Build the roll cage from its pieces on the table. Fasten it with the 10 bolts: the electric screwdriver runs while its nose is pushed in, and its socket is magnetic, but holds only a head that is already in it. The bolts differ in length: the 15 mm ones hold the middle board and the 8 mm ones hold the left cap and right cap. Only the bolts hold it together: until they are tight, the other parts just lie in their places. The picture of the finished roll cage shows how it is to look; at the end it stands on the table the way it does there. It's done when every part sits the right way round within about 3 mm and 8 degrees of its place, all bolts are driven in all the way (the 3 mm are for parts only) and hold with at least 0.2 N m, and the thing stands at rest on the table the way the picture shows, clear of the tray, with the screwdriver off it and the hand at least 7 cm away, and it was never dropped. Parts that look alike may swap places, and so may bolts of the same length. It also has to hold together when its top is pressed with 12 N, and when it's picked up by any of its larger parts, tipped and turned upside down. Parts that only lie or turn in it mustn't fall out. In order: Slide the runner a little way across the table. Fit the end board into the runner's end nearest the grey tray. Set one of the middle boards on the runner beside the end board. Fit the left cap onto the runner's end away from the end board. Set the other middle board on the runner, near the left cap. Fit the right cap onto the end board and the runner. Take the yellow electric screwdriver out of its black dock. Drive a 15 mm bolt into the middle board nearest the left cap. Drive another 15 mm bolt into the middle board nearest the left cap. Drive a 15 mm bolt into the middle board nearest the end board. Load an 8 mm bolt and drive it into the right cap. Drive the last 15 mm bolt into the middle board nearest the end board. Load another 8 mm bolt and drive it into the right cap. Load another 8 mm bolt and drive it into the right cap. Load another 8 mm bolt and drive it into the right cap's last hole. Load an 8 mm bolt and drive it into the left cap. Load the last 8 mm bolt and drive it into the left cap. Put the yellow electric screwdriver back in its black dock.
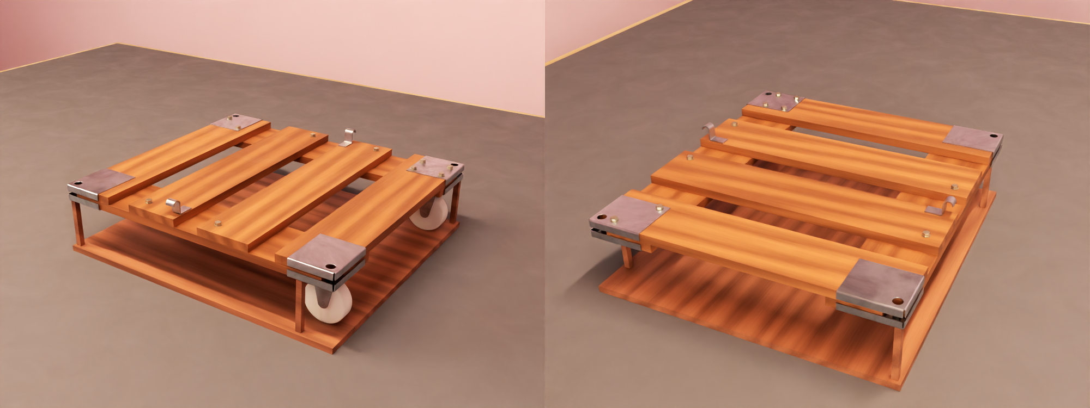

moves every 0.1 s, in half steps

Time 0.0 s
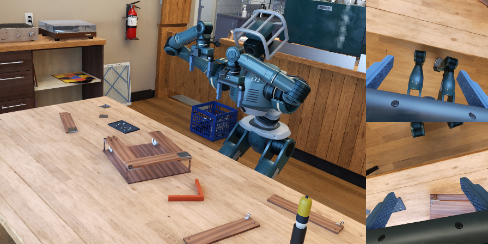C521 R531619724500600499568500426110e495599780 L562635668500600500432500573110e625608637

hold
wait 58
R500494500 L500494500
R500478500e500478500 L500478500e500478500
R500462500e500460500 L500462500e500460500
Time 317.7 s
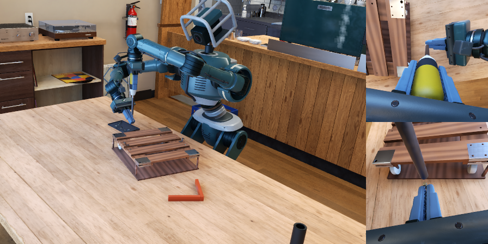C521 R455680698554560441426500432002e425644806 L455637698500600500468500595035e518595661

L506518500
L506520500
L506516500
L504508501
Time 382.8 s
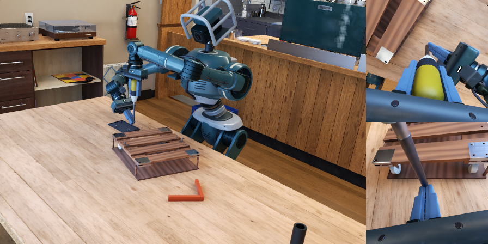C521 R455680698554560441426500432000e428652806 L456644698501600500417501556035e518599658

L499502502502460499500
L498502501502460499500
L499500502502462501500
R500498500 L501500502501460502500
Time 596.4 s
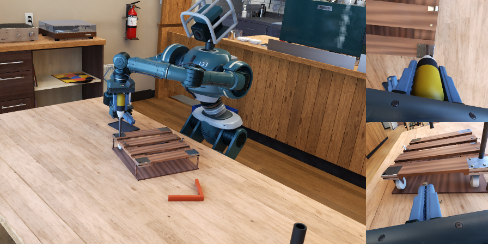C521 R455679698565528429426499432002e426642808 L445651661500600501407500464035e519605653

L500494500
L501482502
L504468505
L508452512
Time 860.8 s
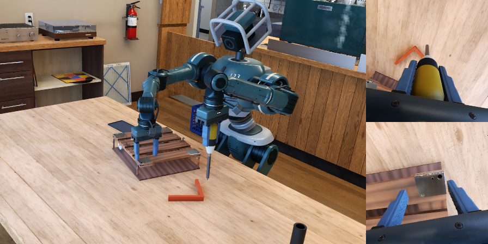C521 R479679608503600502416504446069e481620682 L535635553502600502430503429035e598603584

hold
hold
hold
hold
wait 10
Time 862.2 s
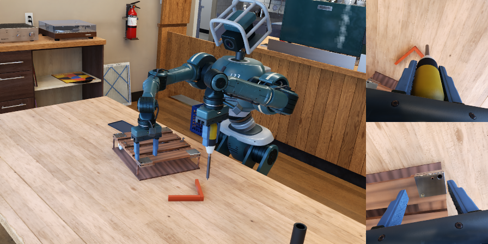C521 R479679608503600502416504446069e481620682 L535635553502600502430503429035e598603584

hold
hold
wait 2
R500492500
R500482500
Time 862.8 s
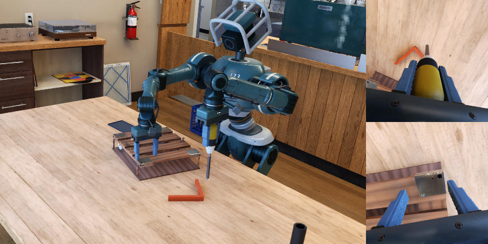C521 R479679608503600502416504446069e481620682 L535635553502600502430503429035e598603584

R501464502
R498452507500500500491 L499498502
R494442523e474476524 L493498506
R487442543 L484498515
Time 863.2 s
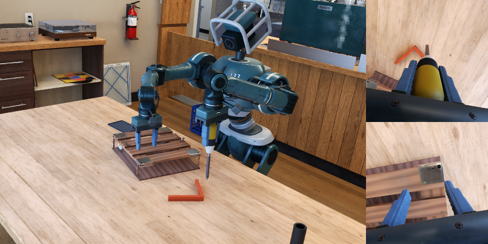C521 R478668611503600502416504446060e479616684 L534635554502600502430503429035e598603584

R479450564500498500500 L467500530e485486506
R475460580501498502500 L451500545
R476468588 L436500558498500501500
R475468593498498501500 L426502567499500502500
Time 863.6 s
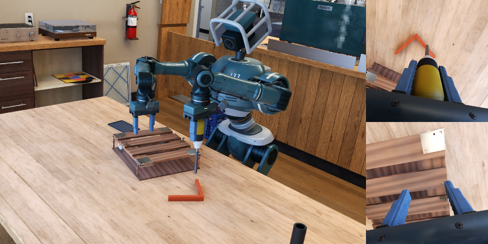C521 R473660628502600501416502445060e466611699 L523636564502600502430503429035e592601585

R473470595 L424504568
R473468600500498500500 L421504566
R472468598 L421504566
R472468598500498500500 L420506569499500502500
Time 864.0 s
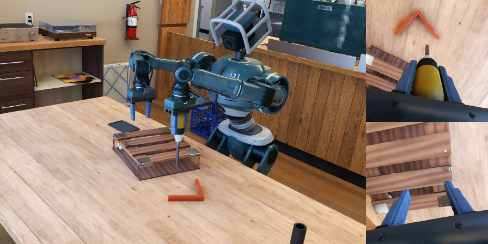C521 R468653648501600500417501444060e457609719 L506637578502600502430502429035e579600589

R473470595 L421508571
R473470595501498502500 L419510573
R473468600 L424508568
R474468603 L428506562
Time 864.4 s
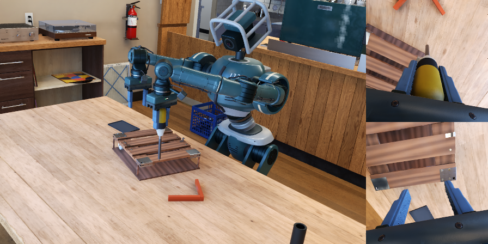C521 R462646669500600499418499443060e453608739 L490639593501600501430502429035e564601597

R475470595502498499500 L436502558499500502500
R479476579 L441502555
R484484554500498500500 L455502540
R489490534 L472502527
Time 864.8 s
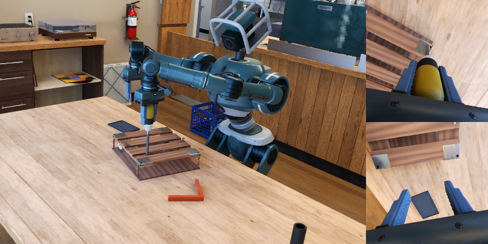C521 R458642684500600499418499442060e454608755 L479640603500600501430501429035e553601607

R494494516 L489500512
hold
hold
hold
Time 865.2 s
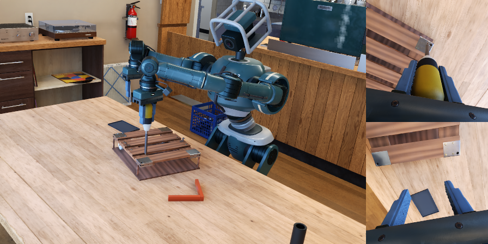C521 R457641685500600499419499442060e455608757 L478641604500600501430500429035e552601609

hold
hold
hold
hold
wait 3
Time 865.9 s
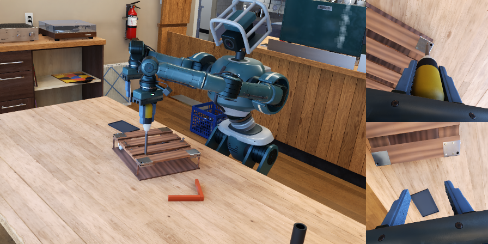C521 R457641685500600500418499442060e455608757 L478641604500600501430500429035e552601609

hold
hold
hold
hold
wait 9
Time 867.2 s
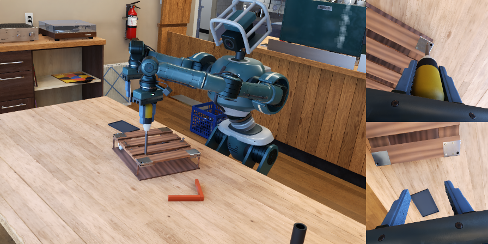C521 R457641685500600500418499442060e455608757 L478641604500600501430500429035e552601609

hold
hold
hold
hold
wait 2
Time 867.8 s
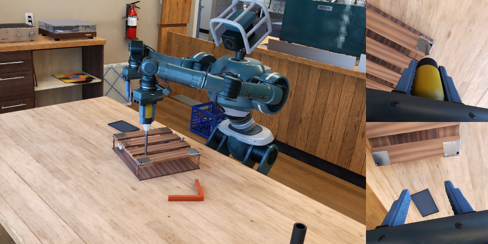C521 R457641685500600500418499442060e455608757 L478641604500600501430500429035e552601609

hold
hold
hold
hold
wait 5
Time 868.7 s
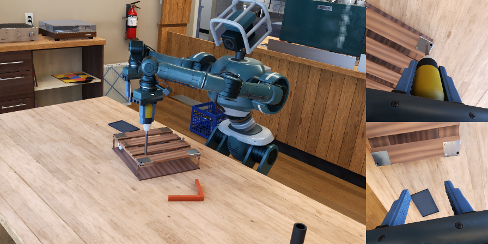C521 R457641685500600500418499442060e455608757 L478641604500600501430500429035e552601609

hold
hold
hold
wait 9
L498500501
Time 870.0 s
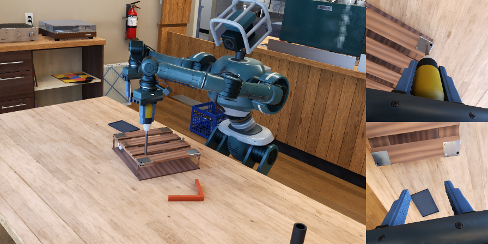C521 R457641685500600500418499442060e455608757 L478641604500600501430500429035e552601609

L498506501
L501516502
L501522502
L501524502
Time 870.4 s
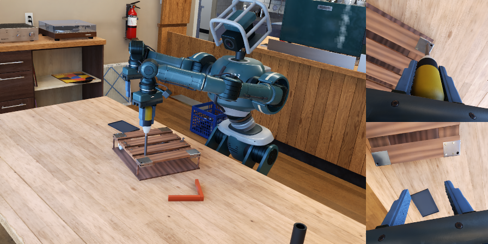C521 R457641685500600500418499442060e455608757 L478643604500600501430500429035e552602608

L498520501
L500514500
L500506500
hold
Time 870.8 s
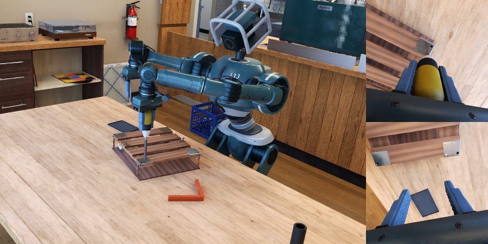C521 R457641685500600500418499442060e455608757 L478647604500600501430500429035e552604607

L500498500
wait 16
L500500500
hold
L499502498
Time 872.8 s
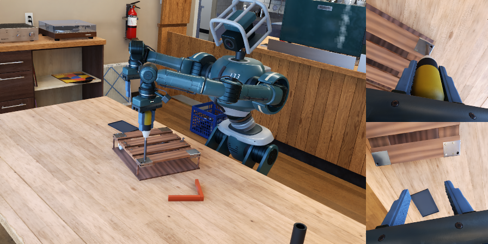C521 R457641685500600500418499442060e455608757 L478648604500600501430500429035e552604607

L499502498
L502500499
L502498501
L501498502
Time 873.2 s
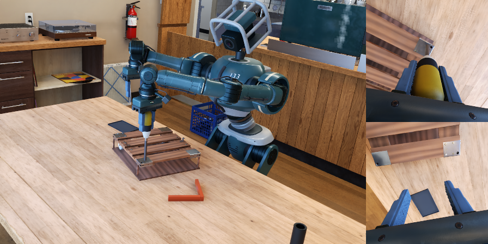C521 R457641685500600500418499442060e455608757 L478648604500600501430500429035e552605607

L499500502
L496500501
L498500501
hold
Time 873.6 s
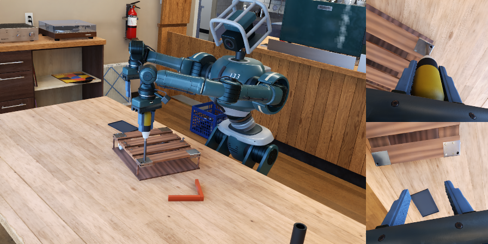C521 R457641685500600500418499442060e455608757 L477648604500600501430501429035e552605608

hold
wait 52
L501500502
L501504502
L501508502
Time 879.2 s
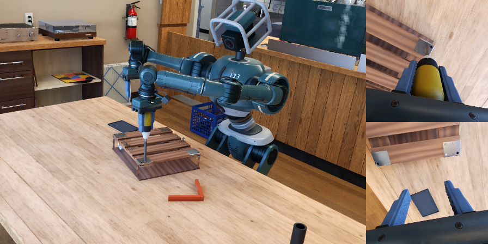C521 R457641685500600500418499442060e455608757 L478649604500600500430500429035e552605607

L501510502
L500512500
hold
hold
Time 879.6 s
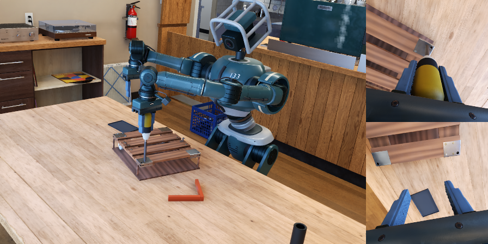C521 R458641685500600500418499442060e455608757 L478650604500600500430500429035e552605607

L500510500
hold
R500500500 L502510501
L502510501
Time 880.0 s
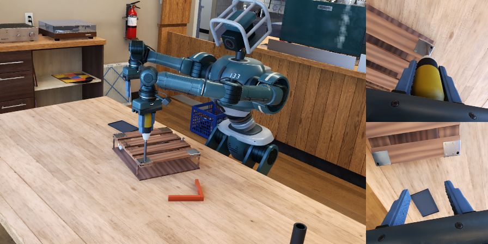C521 R458641685500600500418499442060e455608757 L478650604499600501430500428035e552606606

L501510502
L499510502
hold
L498512501502500499500
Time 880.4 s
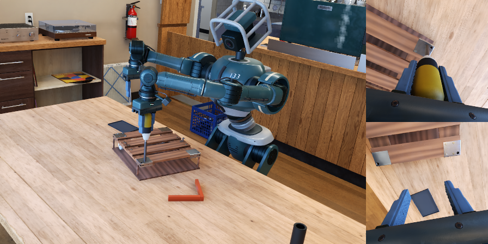C521 R458641685500600500418499442060e455608757 L478650604500600500430500428035e552606607

hold
hold
hold
hold
